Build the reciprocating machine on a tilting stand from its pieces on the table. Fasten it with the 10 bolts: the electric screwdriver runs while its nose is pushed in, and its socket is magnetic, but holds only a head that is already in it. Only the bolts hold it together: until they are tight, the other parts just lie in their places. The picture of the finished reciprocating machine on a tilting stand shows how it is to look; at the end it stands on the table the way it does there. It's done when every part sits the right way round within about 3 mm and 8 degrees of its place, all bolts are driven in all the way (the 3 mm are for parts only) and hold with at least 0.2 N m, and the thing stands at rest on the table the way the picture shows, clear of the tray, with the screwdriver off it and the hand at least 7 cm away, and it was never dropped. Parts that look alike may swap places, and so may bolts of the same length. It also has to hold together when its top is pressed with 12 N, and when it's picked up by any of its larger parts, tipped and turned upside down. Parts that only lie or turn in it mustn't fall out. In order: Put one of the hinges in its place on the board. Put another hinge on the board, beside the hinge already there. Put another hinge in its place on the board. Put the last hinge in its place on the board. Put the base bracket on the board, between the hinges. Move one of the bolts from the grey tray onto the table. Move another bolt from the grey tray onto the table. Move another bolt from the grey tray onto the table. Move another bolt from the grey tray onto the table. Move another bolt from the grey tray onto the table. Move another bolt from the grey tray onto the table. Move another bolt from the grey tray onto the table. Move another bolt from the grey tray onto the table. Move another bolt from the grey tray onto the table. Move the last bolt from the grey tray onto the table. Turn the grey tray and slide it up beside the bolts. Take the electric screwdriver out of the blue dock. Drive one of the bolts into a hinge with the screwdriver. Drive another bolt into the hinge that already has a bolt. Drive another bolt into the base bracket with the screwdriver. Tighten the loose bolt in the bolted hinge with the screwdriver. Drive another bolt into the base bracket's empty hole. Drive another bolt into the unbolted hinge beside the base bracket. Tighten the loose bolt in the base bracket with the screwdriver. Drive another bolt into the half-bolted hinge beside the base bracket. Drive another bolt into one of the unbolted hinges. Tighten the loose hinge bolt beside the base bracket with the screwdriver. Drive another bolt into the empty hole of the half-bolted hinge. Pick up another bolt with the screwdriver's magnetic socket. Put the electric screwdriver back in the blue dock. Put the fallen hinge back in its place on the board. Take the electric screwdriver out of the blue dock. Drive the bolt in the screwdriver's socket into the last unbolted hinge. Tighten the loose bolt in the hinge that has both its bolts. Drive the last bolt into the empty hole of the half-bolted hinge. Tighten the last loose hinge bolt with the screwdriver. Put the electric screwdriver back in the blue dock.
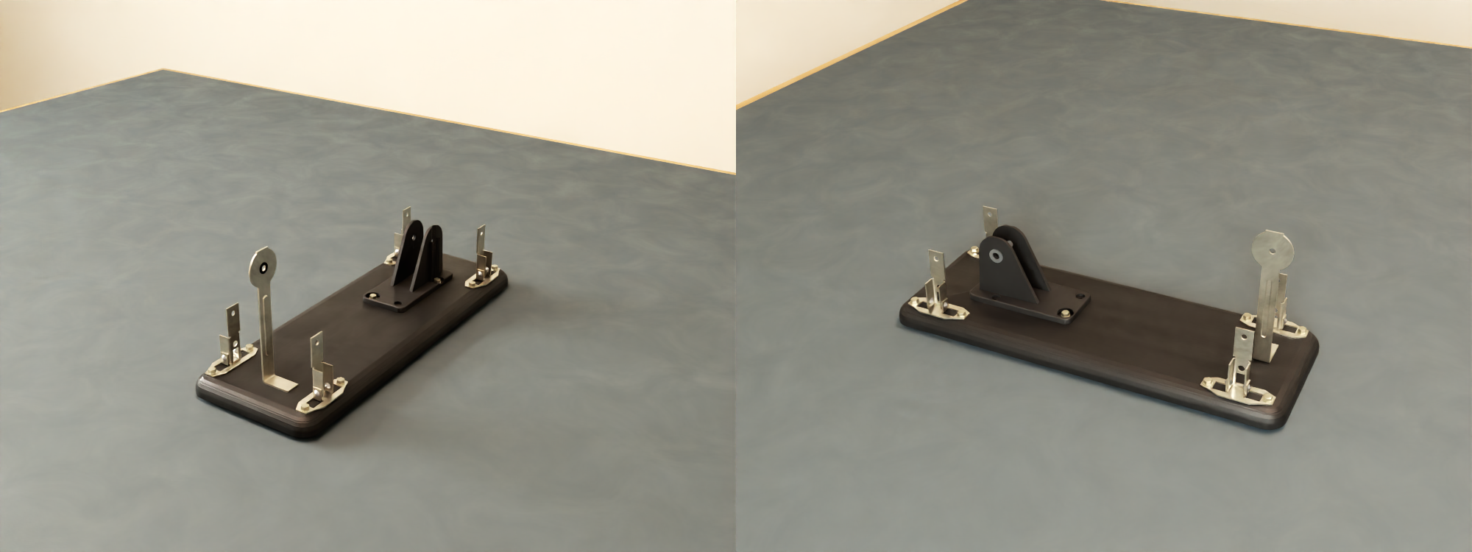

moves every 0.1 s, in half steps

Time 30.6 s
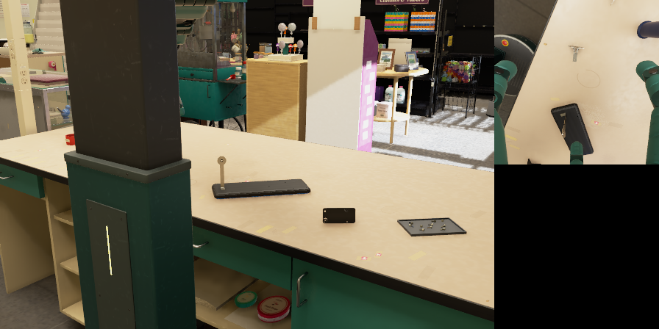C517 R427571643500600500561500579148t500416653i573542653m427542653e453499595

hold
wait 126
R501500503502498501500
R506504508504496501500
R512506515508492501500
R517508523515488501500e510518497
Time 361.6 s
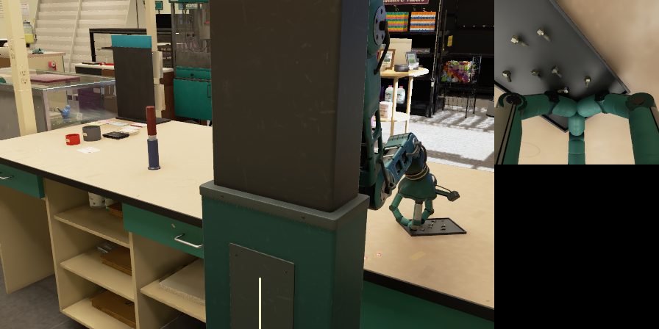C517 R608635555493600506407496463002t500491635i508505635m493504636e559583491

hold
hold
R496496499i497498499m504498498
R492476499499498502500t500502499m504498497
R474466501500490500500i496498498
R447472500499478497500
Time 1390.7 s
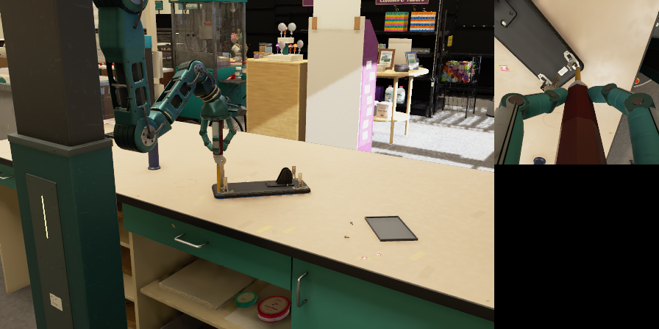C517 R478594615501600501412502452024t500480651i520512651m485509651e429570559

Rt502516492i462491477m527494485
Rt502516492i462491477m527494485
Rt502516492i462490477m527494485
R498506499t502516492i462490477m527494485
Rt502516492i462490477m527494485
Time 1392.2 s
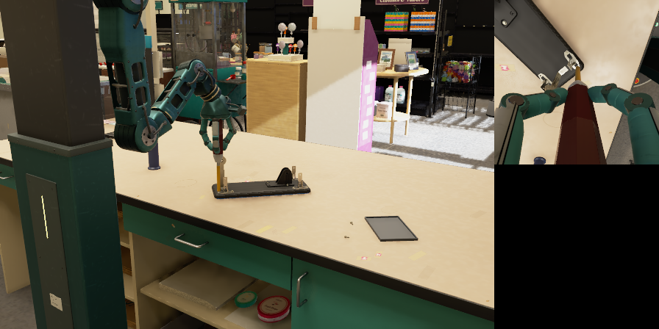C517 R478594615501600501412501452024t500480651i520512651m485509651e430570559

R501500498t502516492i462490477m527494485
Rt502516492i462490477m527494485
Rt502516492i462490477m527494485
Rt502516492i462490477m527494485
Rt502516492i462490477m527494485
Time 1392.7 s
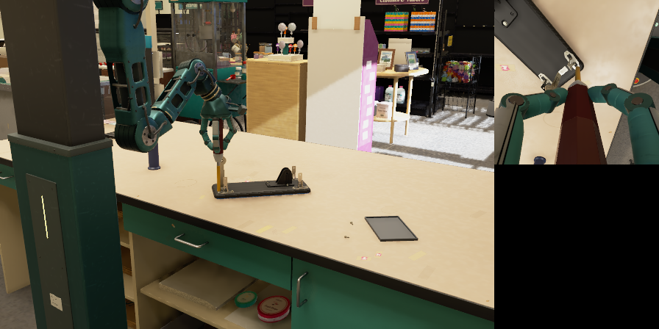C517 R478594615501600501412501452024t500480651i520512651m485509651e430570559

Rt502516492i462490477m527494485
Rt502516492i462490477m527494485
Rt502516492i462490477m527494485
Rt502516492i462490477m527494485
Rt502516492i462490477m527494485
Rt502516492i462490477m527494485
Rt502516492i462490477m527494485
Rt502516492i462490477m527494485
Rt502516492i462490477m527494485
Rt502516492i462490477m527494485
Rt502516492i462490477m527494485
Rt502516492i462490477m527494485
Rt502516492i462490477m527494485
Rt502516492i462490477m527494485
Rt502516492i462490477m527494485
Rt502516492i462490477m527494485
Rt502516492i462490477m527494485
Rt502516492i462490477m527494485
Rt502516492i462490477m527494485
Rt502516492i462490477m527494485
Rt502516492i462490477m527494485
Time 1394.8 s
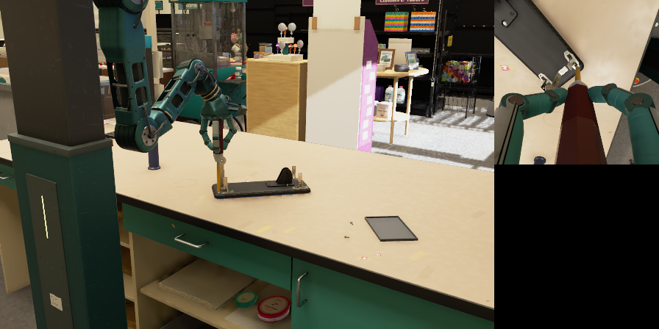C517 R478594615501600501412501452024t500480651i520512651m485509651e430570559

Rt502516492i462490477m527494485
Rt502516492i462490477m527494485
Rt502516492i462490477m527494485
Rt502516492i462490477m527494485
Rt502516492i462490477m527494485
Rt502516492i462490477m527494485
Rt502516492i462490477m527494485
Rt502516492i462490477m527494485
Rt502516492i462490477m527494485
Rt502516492i462490477m527494485
Rt502516492i462490477m527494485
Rt502516492i462490477m527494485
R498500499t502516492i462490477m527494485
R498496499t502516492i462490477m527494485
R500494500t502516492i462490477m527494485
Rt502516492i462490477m527494485
Rt502516492i462490477m527494485
Rt502516492i462490477m527494485
R500500500t502516492i462490477m527494485
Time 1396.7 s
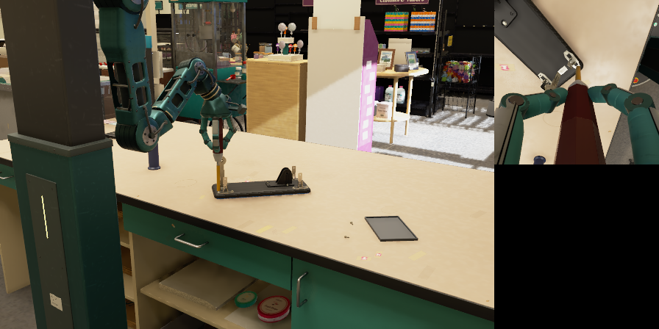C517 R478593615501600500412501452024t500480651i520512651m485509651e430570560

R500502500t502516492i462490477m527494485
R500504500t502516492i462490477m527494485
R500506500t502516492i462490477m527494485
Rt502516492i462490477m527494485
R498508499t502516492i462490477m527494485
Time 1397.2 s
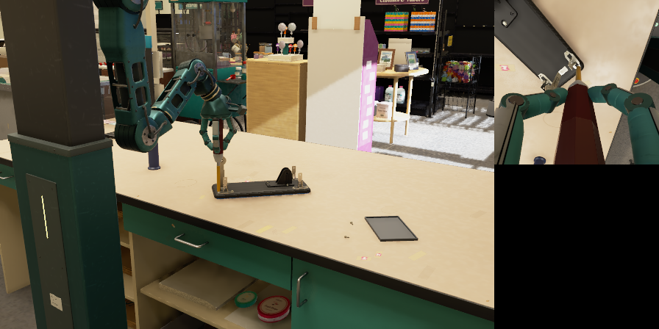C517 R478594615501600501412501452024t500480651i520512651m485509651e430570559

R500510500t502516492i462490477m527494485
R500510500t502516492i462490477m527494485
Rt502516492i462490477m527494485
Rt502516492i462490477m527494485
R500506500t502516492i462490477m527494485
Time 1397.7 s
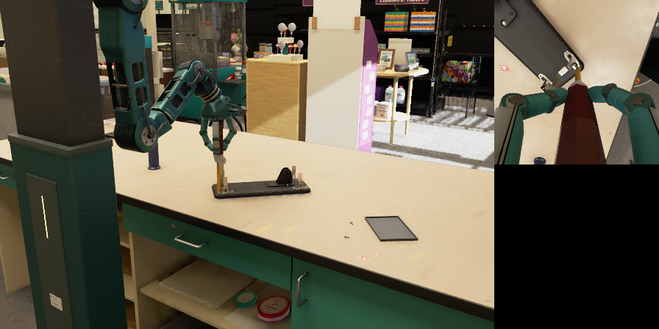C517 R478594615501600501412501452024t500480651i520512651m485509651e430570559

R499506502t502516492i462490477m527494486
R497506501t502516492i462490477m527494485
R496508499t502516492i462490477m527494485
R497508497t502516492i462490477m527494485
R497506497t502516492i462490477m527494485
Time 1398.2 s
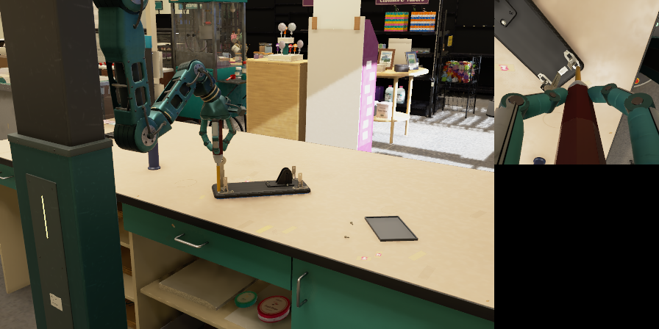C517 R477594615501600501412501452024t500480651i520512651m485509651e429570559

R499506496t502516492i462490477m527494485
Rt502516492i462490477m527494485
R503506499t502516492i462490477m527494485
Rt502516492i462490477m527494485
R502506501t502516492i462490477m527494485
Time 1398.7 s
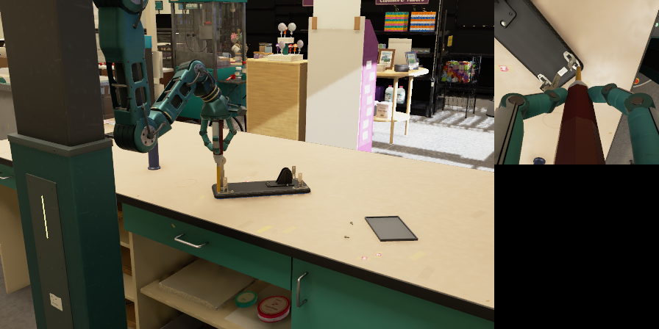C517 R478594615501600501412501452024t500480651i520512651m485509651e429570559

R499506502t502516492i462490477m527494485
Rt502516492i462490477m527494485
Rt502516492i462490477m527494485
R498504499t502516492i462490477m527494485
R498502499t502516492i462490477m527494485
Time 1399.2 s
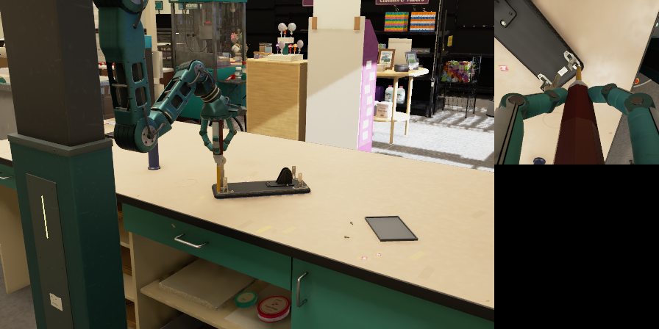C517 R478594615501600501412501452024t500480651i520512651m485509651e429570559

R500500500t502516492i462490477m527494485
R500500500t502516492i462490477m527494485
R500500500t502516492i462490477m527494485
Rt502516492i462490477m527494485
Rt502516492i462490477m527494485
Rt502516492i462490477m527494485
Rt502516492i462490477m527494485
Rt502516492i462490477m527494485
Rt502516492i462490477m527494485
Rt502516492i462490477m527494485
Rt502516492i462490477m527494485
Rt502516492i462490477m527494485
Rt502516492i462490477m527494485
Rt502516492i462490477m527494485
Rt502516492i462490477m527494485
Rt502516492i462490477m527494485
Rt502516492i462490477m527494485
Rt502516492i462490477m527494485
Rt502516492i462490477m527494485
Rt502516492i462490477m527494485
Rt502516492i462490477m527494485
Rt502516492i462490477m527494486
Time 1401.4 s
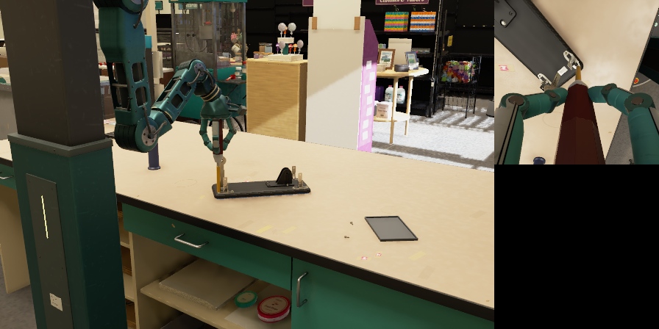C517 R478594615501600500412501452024t500480651i520512651m485509651e430570559

Rt502516492i462490477m527494486
Rt502516492i462490477m527494485
Rt502516492i462490477m527494485
Rt502516492i462490477m527494485
Rt502516492i462490477m527494485
Rt502516492i462490477m527494485
Rt502516492i462490477m527494485
Rt502516492i462490477m527494485
Rt502516492i462490477m527494485
Rt502516492i462490477m527494485
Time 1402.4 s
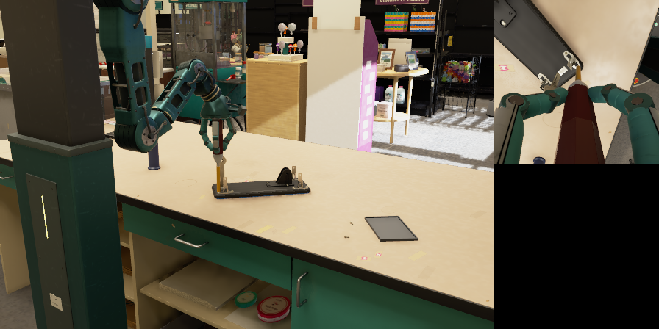C517 R478594615501600501412501452024t500480651i520512651m485509651e430570559

Rt502516492i462490477m527494485
Rt502516492i462490477m527494485
Rt502516492i462490477m527494485
Rt502516492i462490477m527494485
Rt502516492i462490477m527494485
R500502500t502516492i462490477m527494485
R500506500t502516492i462490477m527494485
R500508500t502516492i462490477m527494485
R500508500t502516492i462490477m527494485
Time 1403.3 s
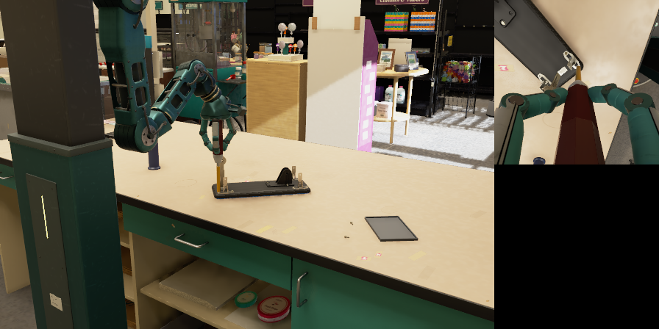C517 R478594615501600501412501452024t500480651i520512651m485509651e429570559

R500508500t502516492i462490477m527494485
R500508500t502516492i462490477m527494485
R500508500t502516492i462490477m527494485
Rt502516492i462490477m527494485
R500508500t502516492i462490477m527494485
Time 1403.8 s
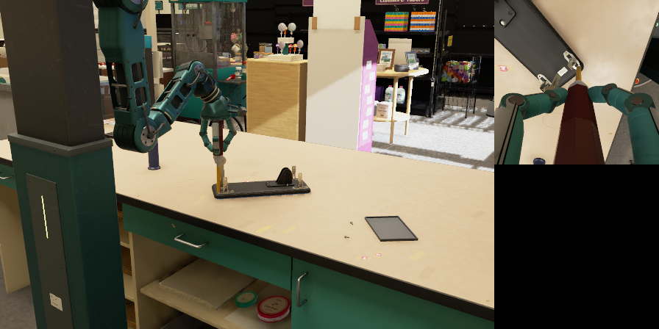C517 R478595615501600501412501452024t500480651i520512651m485509651e429570559

Rt502516492i462490477m527494485
R500510500t502516492i462490477m527494485
Rt502516492i462490477m527494485
Rt502516492i462490477m527494485
Rt502516492i462490477m527494485
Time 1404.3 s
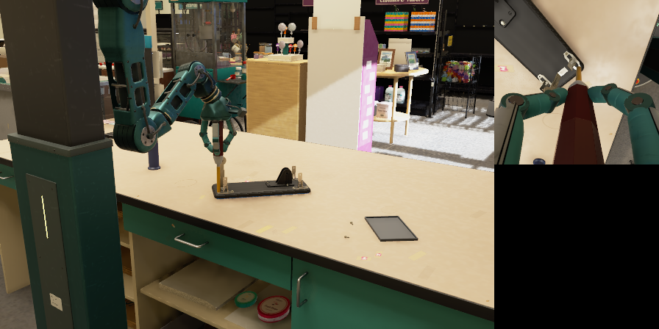C517 R478595615501600501412501452024t500480651i520512651m485509651e429570559

Rt502516492i462490477m527494485
Rt502516492i462490477m527494485
Rt502516492i462490477m527494485
Rt502516492i462490477m527494485
Rt502516492i462490477m527494485
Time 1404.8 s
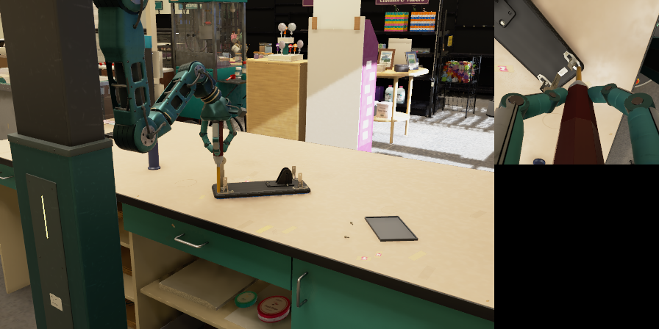C517 R478595615501600501412501452024t500480651i520512651m485509651e429570559

Rt502516492i462490477m527494485
Rt502516492i462490477m527494485
Rt502516492i462490477m527494485
Rt502516492i462490477m527494485
Rt502516492i462490477m527494485
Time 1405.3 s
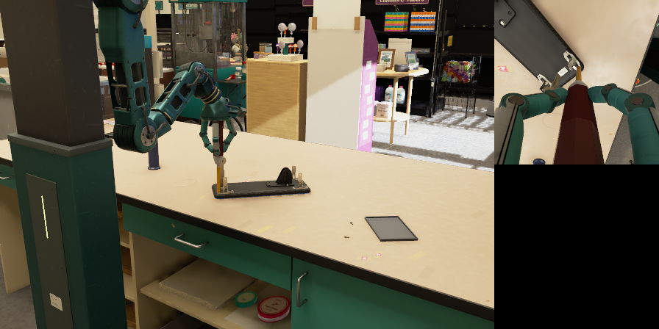C517 R478595615501600501412501452024t500480651i520512651m485509651e429570559

Rt502516492i462490477m527494485
Rt502516492i462490477m527494485
Rt502516492i462490477m527494485
Rt502516492i462490477m527494485
Rt502516492i462490477m527494485
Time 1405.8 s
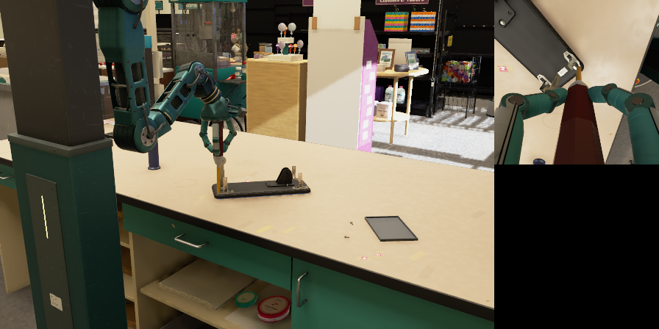C517 R478596615501600501413501451024t500480651i520512651m485509651e429570559

Rt502516492i462490477m527494485
Rt502516492i462490477m527494485
Rt502516492i462490477m527494485
Rt502516492i462490477m527494485
Rt502516492i462490477m527494485
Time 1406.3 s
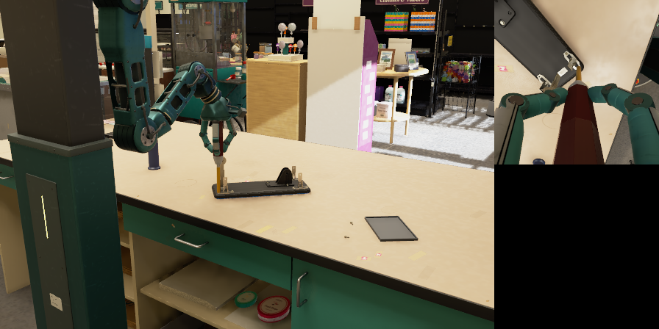C517 R478596615501600501413501452024t500480651i520512651m485509651e429570559

Rt502516492i462490477m527494485
Rt502516492i462490477m527494485
Rt502516492i462490477m527494485
Rt502516492i462490477m527494485
Rt502516492i462490477m527494485
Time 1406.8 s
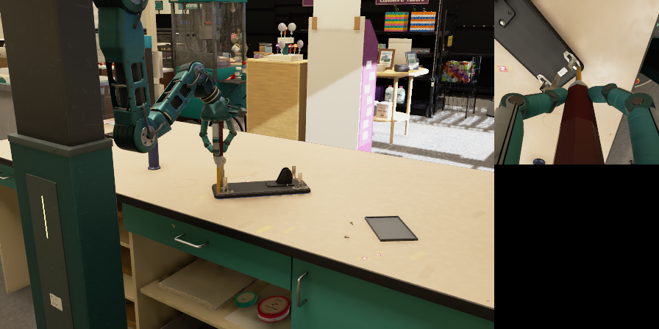C517 R478596615501600501412501452024t500480651i520512651m485509651e429570559

Rt502516492i462490477m527494485
Rt502516492i462490477m527494485
Rt502516492i462490477m527494485
Rt502516492i462490477m527494485
Rt502516492i462490477m527494485
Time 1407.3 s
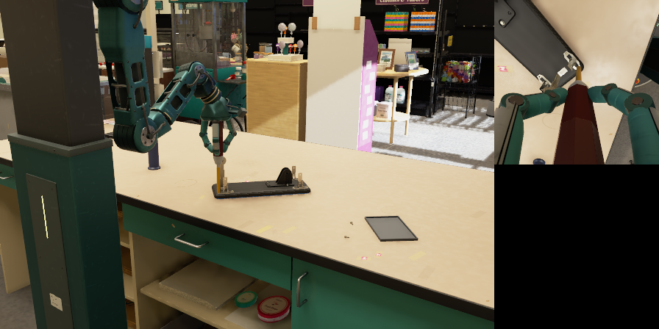C517 R478596615501600501412501452024t500480651i520512651m485509651e429570559

Rt502516492i462490477m527494485
Rt502516492i462490477m527494485
Rt502516492i462490477m527494485
Rt502516492i462490477m527494485
Rt502516492i462490477m527494485
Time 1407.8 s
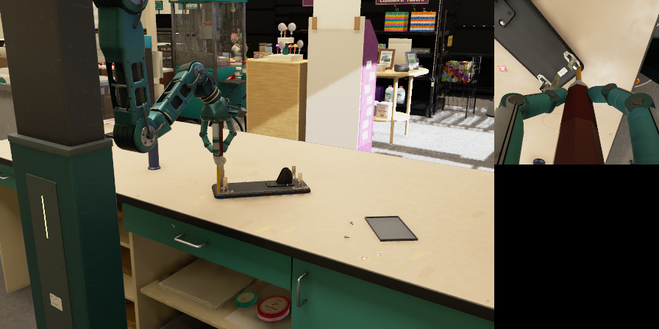C517 R478596615501600501412501452024t500480651i520512651m485509651e429570559

Rt502516492i462490477m527494485
Rt502516492i462490477m527494485
Rt502516492i462490477m527494485
Rt502516492i462490477m527494485
Rt502516492i462490477m527494485
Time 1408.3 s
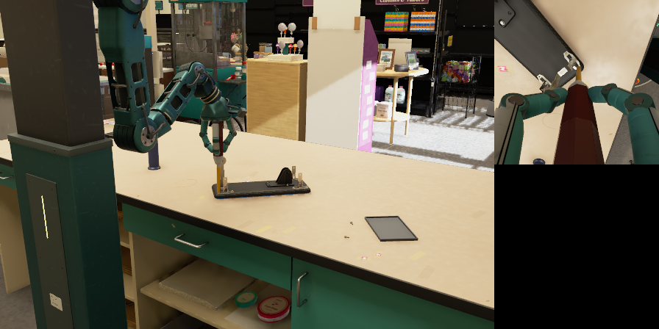C517 R478596615501600501412501452024t500480651i520512651m485509651e429570559

Rt502516492i462490477m527494485
Rt502516492i462490477m527494485
Rt502516492i462490477m527494485
Rt502516492i462490477m527494485
Rt502516492i462490477m527494485
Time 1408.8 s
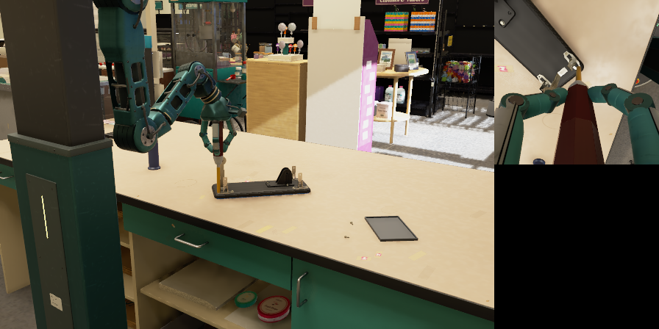C517 R478596615501600501412501452024t500480651i520512651m485509651e429570559

Rt502516492i462490477m527494485
Rt502516492i462490477m527494485
Rt502516492i462490477m527494485
Rt502516492i462490477m527494485
Rt502516492i462490477m527494485
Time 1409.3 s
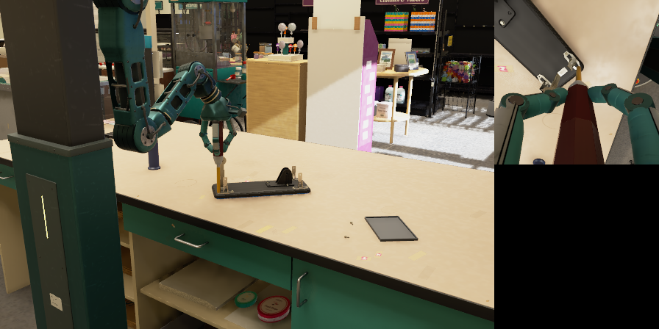C517 R478596615501600501412501452024t500480651i520512651m485509651e429570559

R500494500t502516492i462490477m527494485
R501470498t502516492i462490477m527494485
R499454502502504505500t502516492i462490477m527494485
R495450507510512514500t502516492i462490477m527494485
R493468508514520520500t502516492i462490477m527494485
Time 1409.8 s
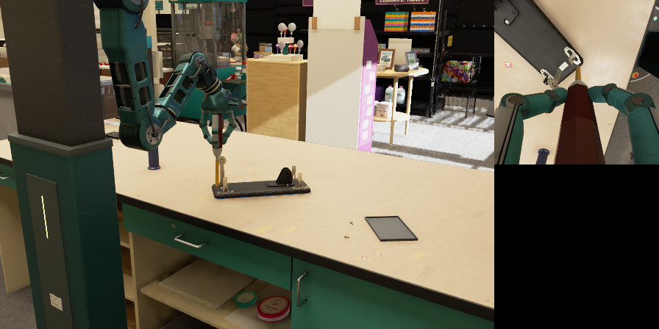C517 R477588616496600504411498455024t500480651i520512651m485509651e432570563

R492490510515524522500t502516492i462490477m527494485
R492502512517524525500t502516492i462490477m527494485
R492508512516524527500t502516492i462490477m527494485
R492508510517524525500t502516492i462490477m527494485
R490508509515526524500t502516492i462490477m527494485
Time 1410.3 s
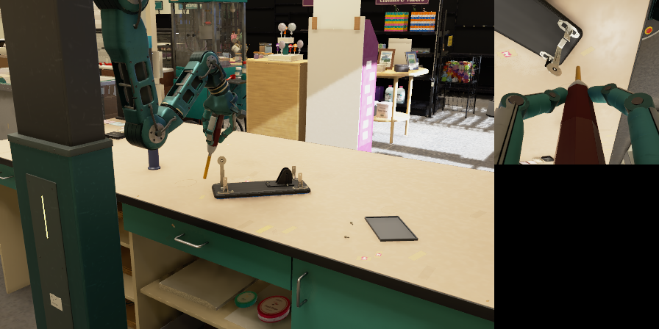C517 R474588619476595521405482474024t500480651i520512651m485509651e435569564

R490508509515526524500t502516492i462490477m527494485
R494508511517524525500t502516492i462490477m527494485
R499508510517524525500t502516492i462490477m527494485
R501508509515526524500t502516492i462490477m527494485
R504508508515528522500t502516492i462490477m527494485
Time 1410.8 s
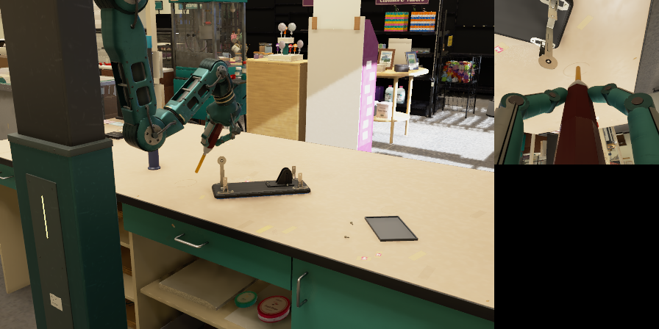C517 R472590622463583542408462493024t500480651i520512651m485509651e434570561

R506508506515526522500t502516492i462490477m527494485
R506506506515526524500t502516492i462490477m527494485
R506506508513526524500t502516492i462490477m527494485
R506508508513528524500t502516492i462490477m527494485
R505508510515528524500t502516492i462490477m527494485
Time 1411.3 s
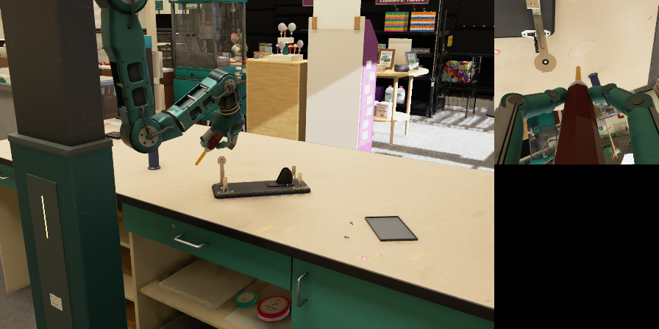C517 R474592625459567562419442509024t500480651i520512651m485509651e432570559

R506506508515526524500t502516492i462490477m527494485
R508506507513526524500t502516492i462490477m527494485
R511506506513526524500t502516492i462490477m527494485
R514504503514528522500t502516492i462490477m527494485
R516502502515528522500t502516492i462490477m527494485
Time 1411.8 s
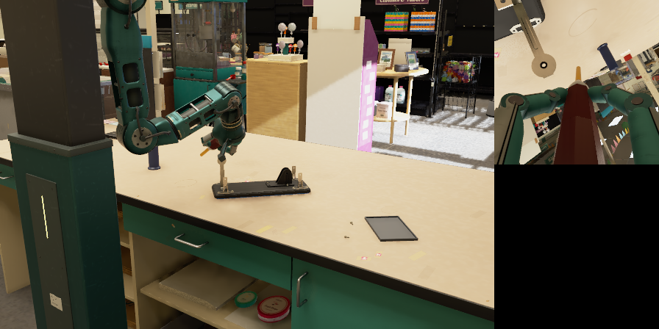C517 R476594628464549579437424518024t500480651i520512651m485509651e430570557

R517502500515526524500t502516492i462490477m527494486
R520502498513526524500t502516492i462490477m527494486
R522500497513528524500t502516492i462490477m527494485
R522500497513526524500t502516492i462490477m527494485
R524502493515526524500t502516492i462490477m527494485
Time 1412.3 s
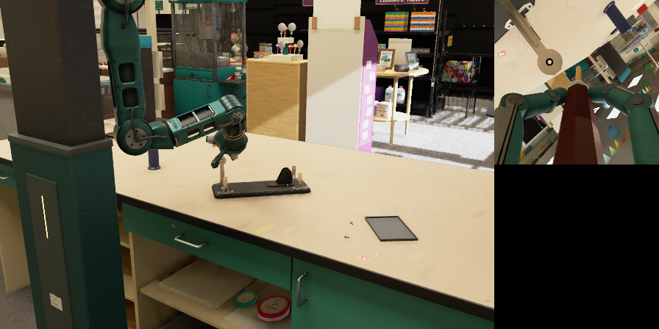C517 R482594628476531592461410520024t500480651i520512651m485509651e428570556

R526502492515526524500t502516492i462490477m527494485
R526504492515526524500t502516492i462490477m527494485
R527504490513526524500t502516492i462490477m527494485
R526504486514526526500t502516492i462490477m527494485
R528504482514526526500t502516492i462490477m527494485
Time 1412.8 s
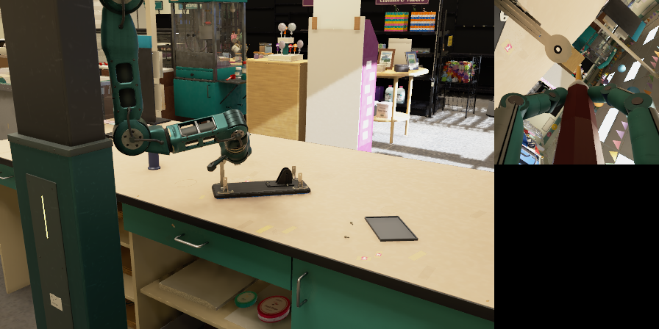C517 R490594626495514599488402513024t500480651i520512651m485509651e427570555

R529504478515526524500t502516492i462490477m527494485
R531504477515526524500t502516492i462490477m527494485
R531504477515526524500t502516492i462490477m527494485
R531504479517524525500t502516492i462490477m527494485
R529504478517524525500t502516492i462490477m527494485
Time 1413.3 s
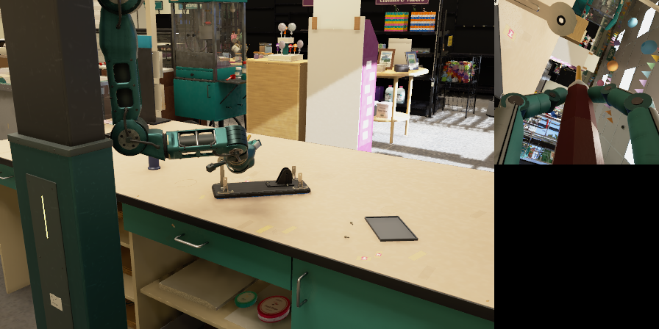C517 R499595620517501599513401499024t500480651i520511651m485509651e427570555

R531504477515526524500t502516492i462490477m527494485
R531504477515526524500t502516492i462490477m527494485
R529504478517524525500t502516492i462490477m527494485
R528504476517524525500t502516492i462490477m527494485
R527504471517524525500t502516492i462490477m527494485
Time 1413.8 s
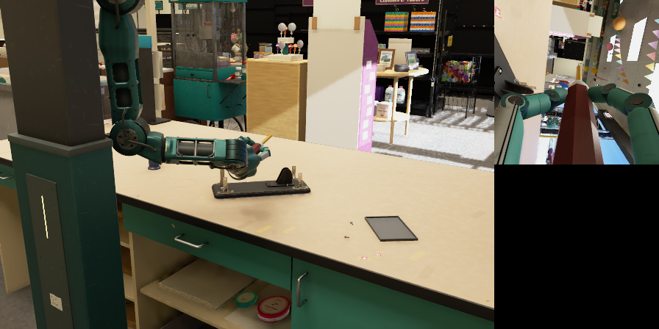C517 R508597614540494592533408479024t500480651i520511651m485509651e426570555

R527504467517524525500t502516492i462490477m527494485
R523506464518524526500t502516492i463490477m527494485
R522506461519522524500t502516492i463490477m527494485
R522506461519522524500t502516492i463490477m527494485
R524504462521522524500t502516492i463490477m527494485
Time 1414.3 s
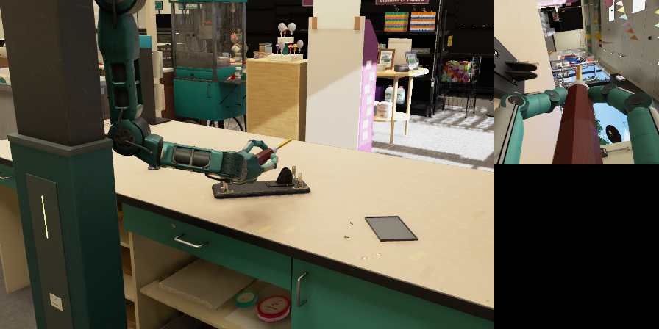C517 R515598604560491579546423456024t500480651i520511651m485509651e426570555

R522506461521524524500t502516492i463490477m527494485
R522506461519524524500t502516492i463490477m527494485
R522506461519522524500t502516492i463490477m527494485
R522506461519522524500t502516492i463490477m527494485
R522506461521522524500t502516492i463490477m527494485
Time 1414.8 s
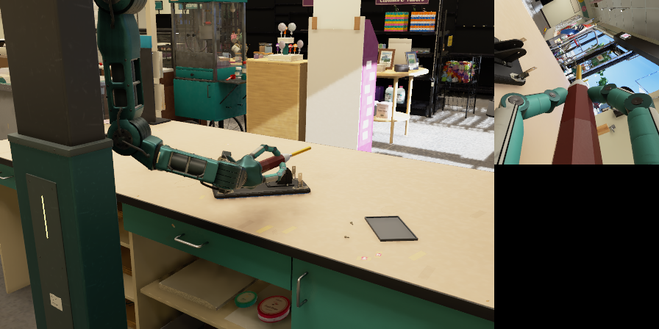C517 R522600593577493563550444434024t500480651i520511651m485509651e426570555

R518506460521522524500t502516492i463490477m527494485
R512508460524522523500t502516492i463490477m527494485
R506508458524520521500t502516492i463490477m527494485
R505508457525520519500t502516492i463490477m527494485
R505510455527520520500t502516492i463490477m527494485
